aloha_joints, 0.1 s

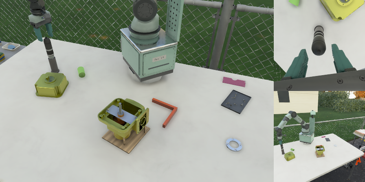R joints 25 38 1 95 -1 46 37, 472 -243 224, 0 0 -100, 87 50 0, 55. Camera 514 995 810, -32 -69 -65, -91 42 0
[0.440, 0.671, 0.023, 1.660, -0.017, 0.808, 0.638, 0.59]

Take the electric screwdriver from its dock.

[0.437, 0.705, 0.020, 1.676, -0.016, 0.758, 0.639, 0.59]
